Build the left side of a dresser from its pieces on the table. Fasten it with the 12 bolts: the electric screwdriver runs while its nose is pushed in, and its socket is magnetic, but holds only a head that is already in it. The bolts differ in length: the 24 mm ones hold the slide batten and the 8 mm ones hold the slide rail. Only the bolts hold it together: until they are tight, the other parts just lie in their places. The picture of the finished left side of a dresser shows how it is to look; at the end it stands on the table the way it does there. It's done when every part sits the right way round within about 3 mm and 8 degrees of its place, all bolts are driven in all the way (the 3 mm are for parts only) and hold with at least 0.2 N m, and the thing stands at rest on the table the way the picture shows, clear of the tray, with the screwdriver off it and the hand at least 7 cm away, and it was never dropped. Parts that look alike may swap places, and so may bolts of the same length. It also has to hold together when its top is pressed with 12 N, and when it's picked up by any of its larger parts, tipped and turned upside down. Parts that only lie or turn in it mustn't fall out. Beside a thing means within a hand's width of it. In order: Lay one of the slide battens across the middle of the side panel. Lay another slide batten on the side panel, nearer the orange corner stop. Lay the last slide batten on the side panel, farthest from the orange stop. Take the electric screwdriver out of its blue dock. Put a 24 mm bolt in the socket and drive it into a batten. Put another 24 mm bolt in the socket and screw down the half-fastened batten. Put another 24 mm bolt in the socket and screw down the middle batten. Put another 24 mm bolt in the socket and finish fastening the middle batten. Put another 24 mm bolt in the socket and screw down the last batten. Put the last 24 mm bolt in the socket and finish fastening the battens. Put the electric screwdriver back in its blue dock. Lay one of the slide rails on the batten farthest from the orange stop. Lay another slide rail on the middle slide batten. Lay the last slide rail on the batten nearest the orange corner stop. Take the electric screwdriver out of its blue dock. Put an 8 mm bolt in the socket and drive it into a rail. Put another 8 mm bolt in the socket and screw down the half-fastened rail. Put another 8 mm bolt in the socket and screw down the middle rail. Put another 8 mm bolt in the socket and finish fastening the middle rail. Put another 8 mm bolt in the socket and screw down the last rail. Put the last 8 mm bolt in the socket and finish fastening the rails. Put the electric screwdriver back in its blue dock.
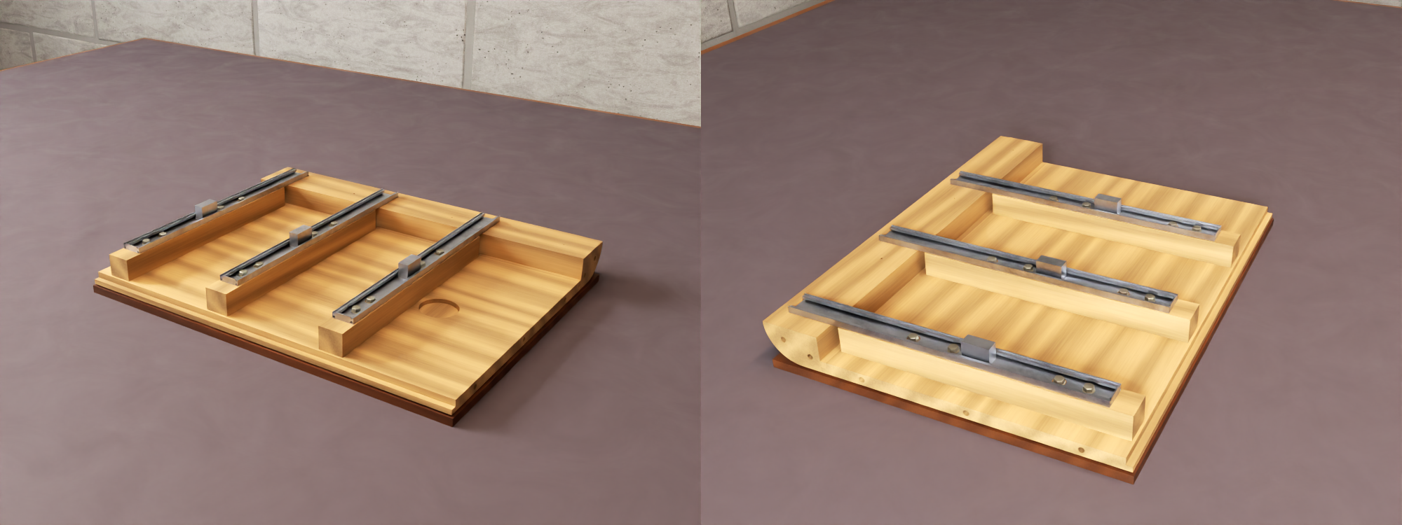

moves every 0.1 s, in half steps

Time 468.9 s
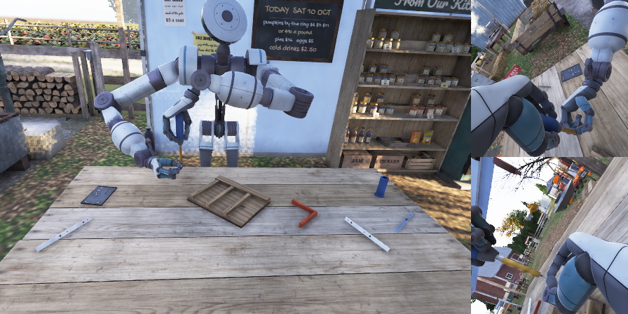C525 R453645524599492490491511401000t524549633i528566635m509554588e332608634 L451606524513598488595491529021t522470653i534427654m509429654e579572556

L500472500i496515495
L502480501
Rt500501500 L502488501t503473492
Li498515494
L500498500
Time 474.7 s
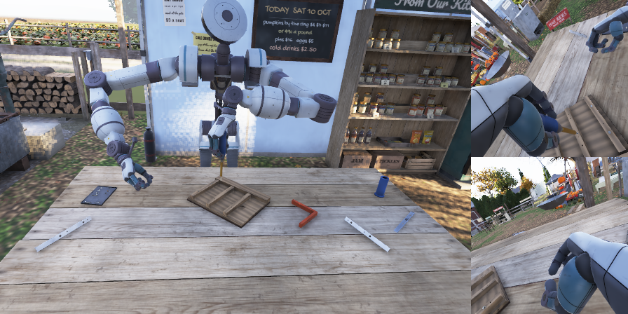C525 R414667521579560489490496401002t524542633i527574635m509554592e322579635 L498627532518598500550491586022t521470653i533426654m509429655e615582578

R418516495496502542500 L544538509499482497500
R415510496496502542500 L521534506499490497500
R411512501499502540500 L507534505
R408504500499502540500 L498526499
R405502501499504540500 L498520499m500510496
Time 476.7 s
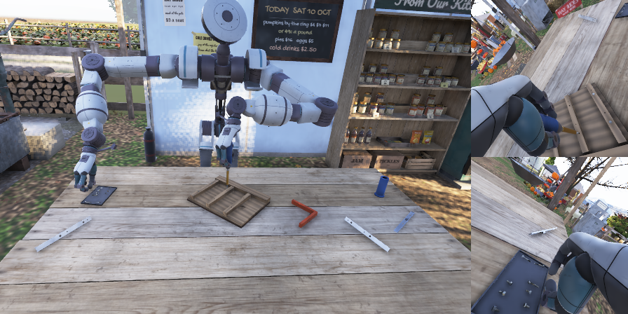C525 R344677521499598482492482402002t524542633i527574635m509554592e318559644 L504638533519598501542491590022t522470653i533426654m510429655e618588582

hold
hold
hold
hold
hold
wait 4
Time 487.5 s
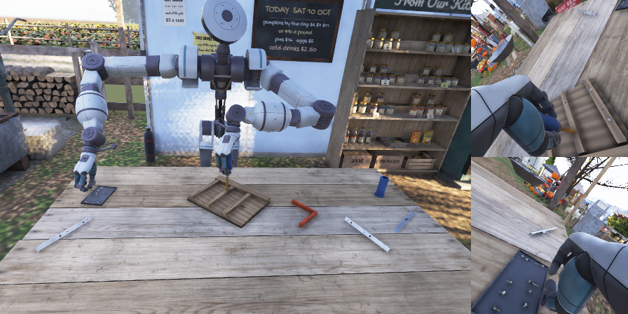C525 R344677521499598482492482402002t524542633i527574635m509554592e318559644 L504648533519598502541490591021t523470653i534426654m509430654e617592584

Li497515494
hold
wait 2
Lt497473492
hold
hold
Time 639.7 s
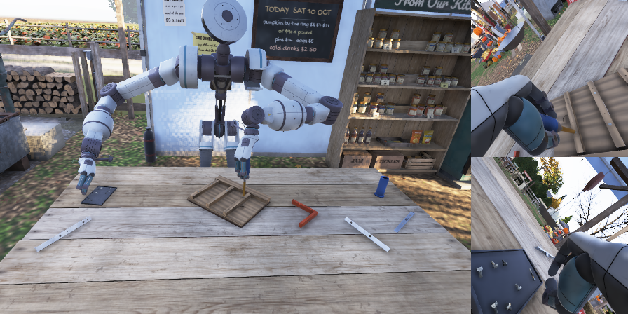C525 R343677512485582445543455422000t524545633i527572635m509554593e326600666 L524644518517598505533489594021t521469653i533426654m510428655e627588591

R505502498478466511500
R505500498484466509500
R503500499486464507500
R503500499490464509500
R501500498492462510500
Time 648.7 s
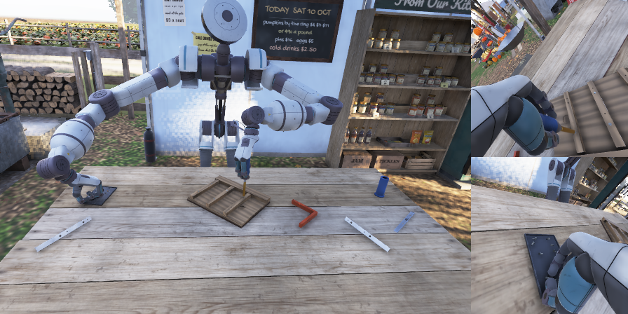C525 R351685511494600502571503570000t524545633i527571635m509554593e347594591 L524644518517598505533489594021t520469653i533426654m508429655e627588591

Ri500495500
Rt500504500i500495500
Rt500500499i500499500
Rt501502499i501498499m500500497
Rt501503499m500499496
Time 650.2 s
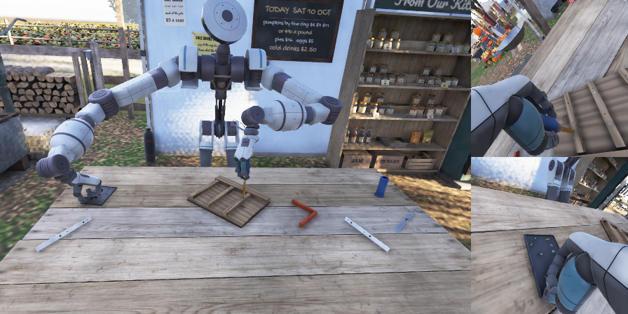C525 R351684511494600502571503570000t524550633i528566635m509555582e347594591 L524644518517598505533489594021t520469653i533426654m508429655e627588591

hold
hold
hold
hold
Lm500512494
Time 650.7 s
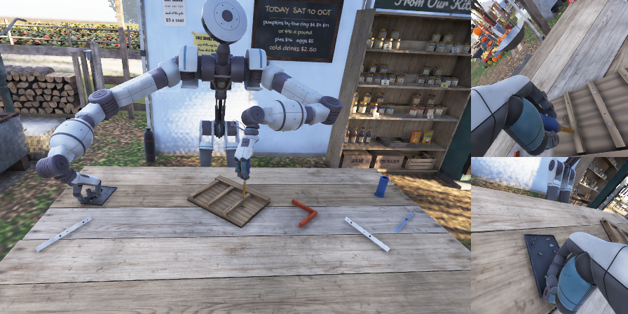C525 R351684511494600502571503570000t524550633i528566635m509555582e347594591 L524644518517598505533489594021t520469653i533426654m508429655e627588591

hold
Lt502471491
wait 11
Lt503471491
hold
hold
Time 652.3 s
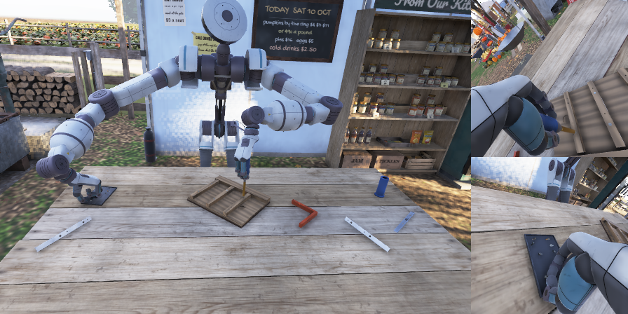C525 R351684511494600502571503570000t524550633i528566635m509555582e347594591 L524644518517598505533489594021t521469653i533426654m509429655e627588591

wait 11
R500496500 L500494500
R500482500 L500480500
R500464500 L496464500
R506442502499502497500 L478450502500508500500e492474482
R514430503499506491500 L455446506500516500500
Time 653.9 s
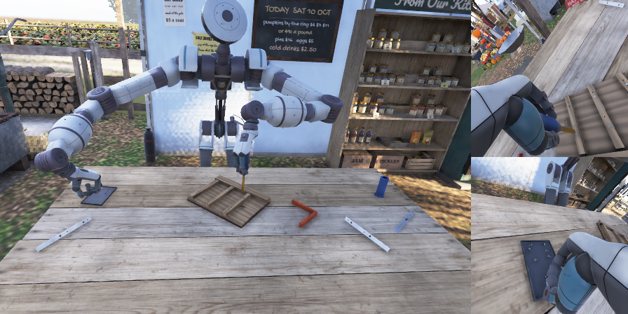C525 R352676511495600501572503569000t524550633i528566635m509555582e344591593 L521637518517598505537489592021t521469653i533426654m509429655e627586590

R528432505500514483500 L426446507500524500500
R543444506501520475500 L408452509502532501500
R549454507502524468500 L398456507502536501500e444482446
R549456507501526466500 L398460509500536500500
R550460509503528467500 L399456509500536500500
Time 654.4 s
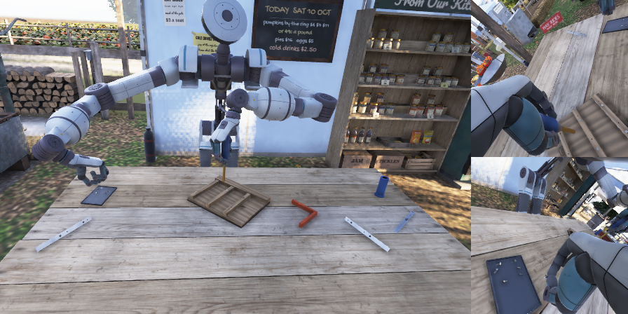C525 R364662513518598501582485554000t524550633i528566634m509555582e339588600 L497626520519598500561488578021t521469653i533426654m509429655e614581577

R552464510504528467500 L401450510502538501500e436478449
R552468510508526469500 L400448508502538501500
R550470509511526468500 L398454507500536500500
R549470507513526468500 L398454509499536502500e425476455
R548472504514528469500 L399450509499536502500
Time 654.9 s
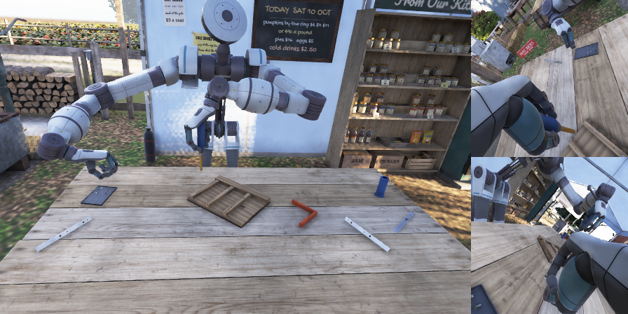C525 R378653515542591502585459532000t524550633i528566634m509555582e335589607 L471614522518598494584488554021t521469653i533426654m509429655e596576564

R546474503514526471500t500502499 L401452510501536503500
R545480505516526472500 L404458509502534501500
R545484505517526472500 L420468507500530500500
R545486507520526471500 L438478505499524502500e449486482
R545486507522524472500 L466498504
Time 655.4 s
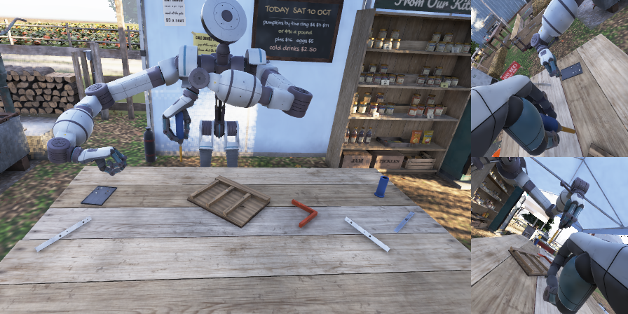C525 R390647517563578504578437505000t524550633i528566634m509555582e332591614 L450606523515598490595488530021t521469653i533426654m509429655e577571556

R545488507523524475500 L489510500499504502500
R545492507525522475500 L502514501
R542492508525522475500e491502522
R539494509527522476500
R538494508527522476500
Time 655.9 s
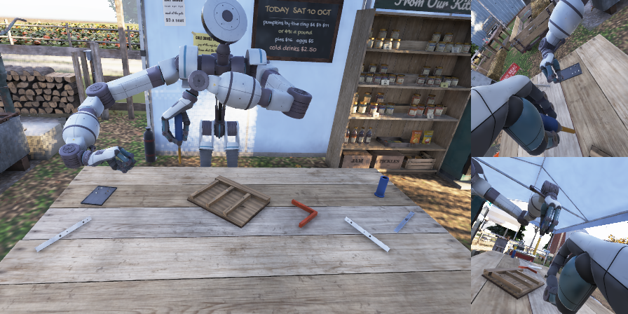C525 R402644519578563507562426475000t524550633i528566634m509555582e330592619 L450608523515598490595489530021t521469653i533426654m509429655e577572556

R540496507527522476500
R541496505528520479500
R541500505528518479500
R538502507530518480500
R538506507532518480500
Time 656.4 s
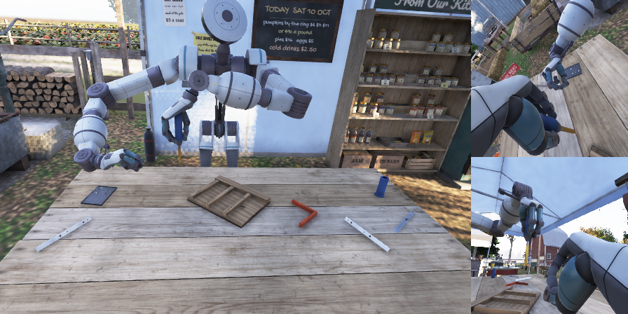C525 R412643520589545507542427447000t524550633i528566634m509555582e329594625 L450608523515598490595489530021t521469653i533426654m509429655e577572556

R538506507532516480500
R540508507532516480500
R541508505532516480500
R539508505531516482500
R539510505531514482500
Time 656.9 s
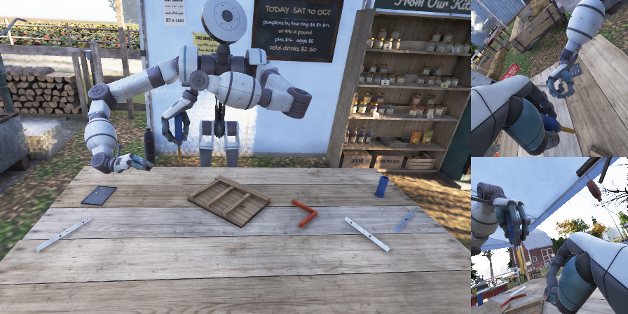C525 R422644522596528506522440423000t524550633i528566634m509555582e329596628 L450608523515598490595489530021t521469653i533426654m509429655e577572556

R538510507533514483500
R538510507533512483500
R536510508535512484500
R536512508535512482500
R534514507535510484500
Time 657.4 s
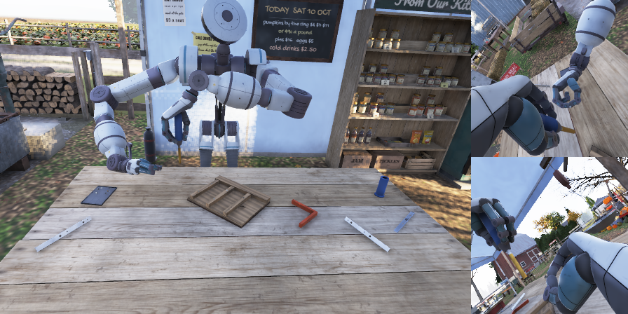C525 R432646523599512502506465406000t524550633i528566634m509555582e329599631 L450608523515598490595489530021t521469653i533426654m509429655e577572556

R535516505535510484500
R535514505535510484500
R536518506535510484500
R536514506534510485500
R536514506534508485500
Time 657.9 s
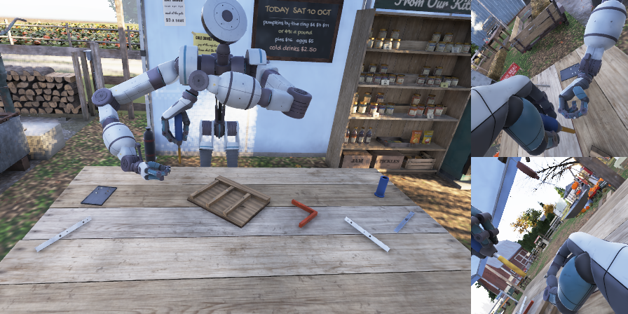C525 R441650524600498495495496400000t524550633i528566634m509555582e330603633 L450608523515598490595489530021t521469653i533426654m509429655e577572556

R536508506531508487500
R537502504526506489500
R540488501516504493500
R542474497508502497500
R536472497
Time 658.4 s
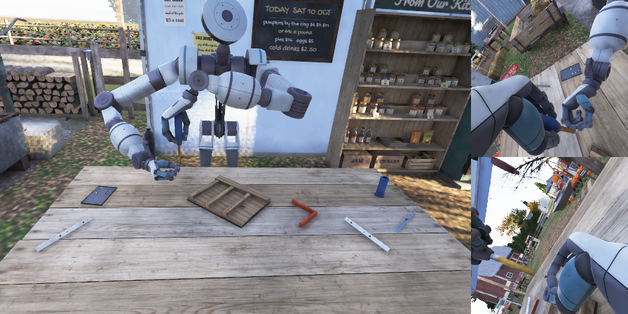C525 R450648525599492491492512401000t524550633i528566634m509555582e332608635 L450608523515598490595489530021t521469653i533426654m509429655e577572556

R522478498i500499500
R512490498
R504496500
hold
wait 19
L502498501
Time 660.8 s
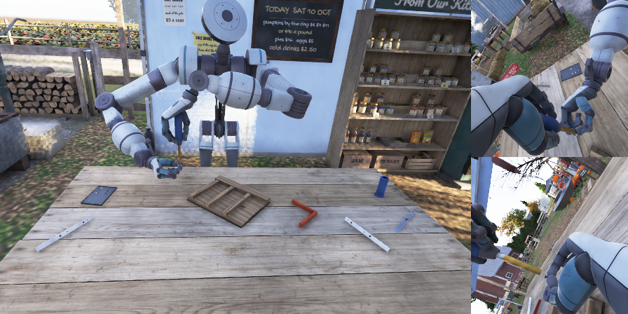C525 R454645524599492491492512401000t524550633i528566635m509555582e333609635 L450608523515598490595489530021t521469653i533426654m509429655e577572556

L504500500
L508504501
L511506500
L508506501
R500498500 L504506500
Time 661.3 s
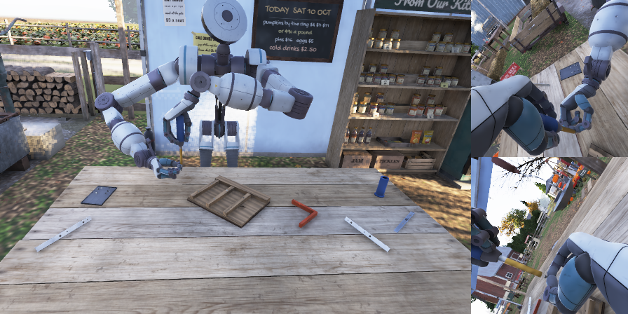C525 R454645524599492491492512401000t524550633i528566635m509555582e333609634 L452609523515598490595489530021t521469653i533426654m509429655e578573556

L500506500
hold
L500502500
L500502500
L499502502
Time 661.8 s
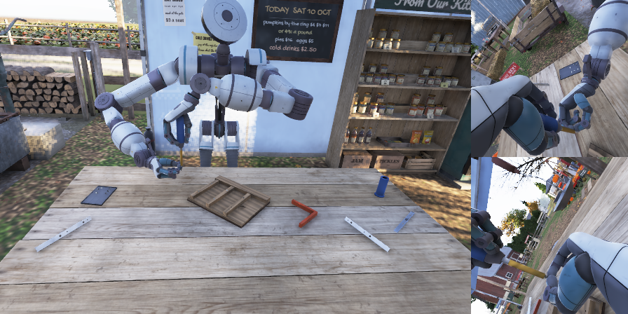C525 R454645524599492491492512401000t524550633i528566635m509555582e333609634 L452610523515598490595489530021t521469653i533426654m509429655e579574556

L499502502
hold
hold
hold
hold
Rt501502499
hold
Ri500498499
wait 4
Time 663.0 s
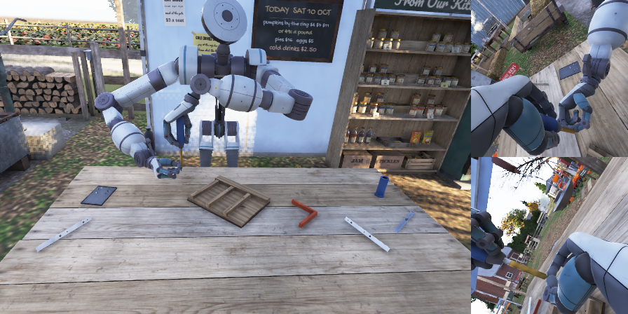C525 R454645524599492491492512401000t524550633i528566635m509555582e333609635 L452611523515598490595489530021t521469653i533426654m509429655e578574556

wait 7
L500500500
L500502500
L500506500
L497506501
L496506500
L494508500
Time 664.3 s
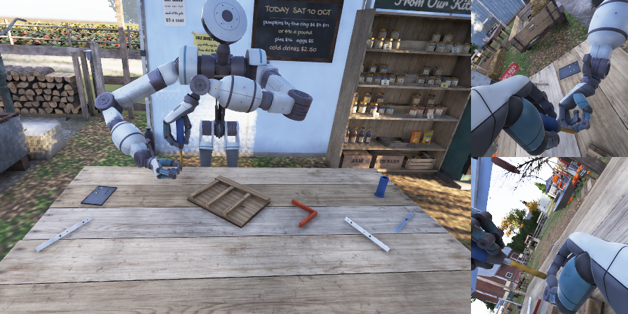C525 R453645524599492491492513401000t524551633i528566635m509555582e333609635 L451612523515598490595489530021t521469653i533427654m509429655e578575556

L494510500i498514495
L497512503
L499512502
L499510502
hold
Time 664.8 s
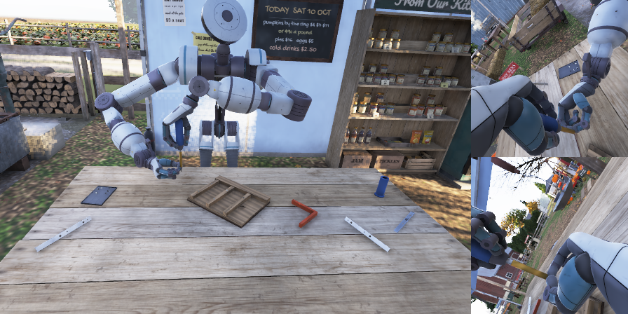C525 R453645524599492491492513401000t524551633i528567635m509555582e333609634 L451613523515598490595488530021t521470653i534427654m509429654e577576556

hold
L499506502
hold
hold
hold
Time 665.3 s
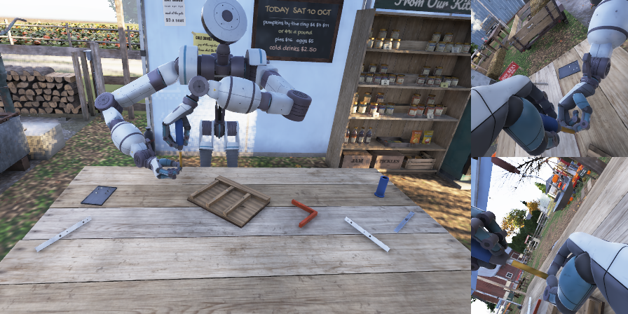C525 R453645524599492491492513401000t524551633i528567635m509555582e333609634 L451613523515598490595488530021t521469653i534427654m509429654e577575556

hold
hold
hold
Rt501501500m500500501
Ri500498499m500500502
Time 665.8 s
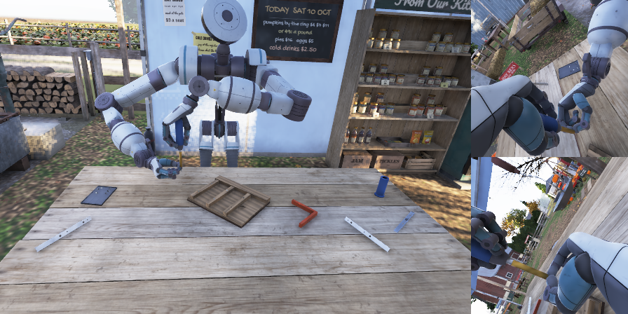C525 R453645524599492491492513401000t524551633i528567635m509555582e333609634 L451613523515598490595488530021t521469653i534427654m509429654e577575556

Rt501500500m500500503
Rm500500503
Rm500500503
Ri500499500
Rm500500502
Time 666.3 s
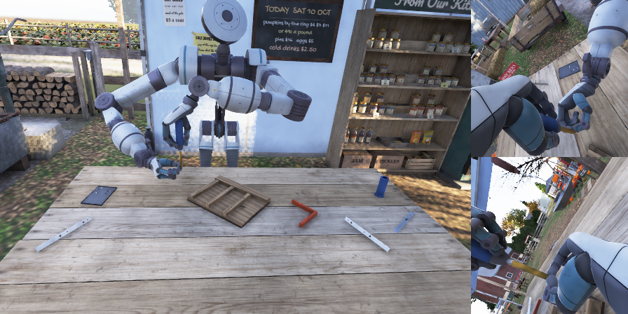C525 R453645524599492491492513401000t524551633i527567635m509555586e333609634 L451613523515598490595488530021t521470653i534427654m509429654e577575556

hold
Rm500500502 L499504502
L499500502t504470492
L502494501
L504490500
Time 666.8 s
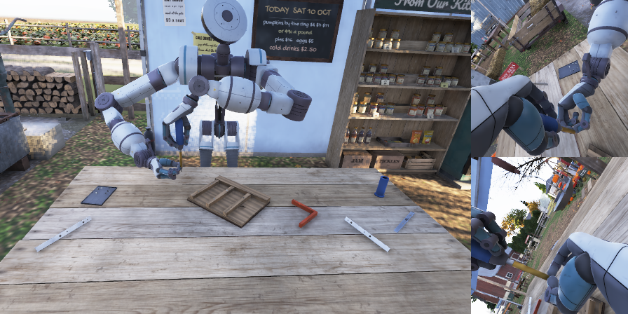C525 R453645524599492491492512401000t522550633i527568636m509555588e333609634 L451613523515598490595488530021t521470653i534427654m509429654e577575556

L507488499t503470491
L505486498
L501484498t503471491i497515494
L500480500
L499478502
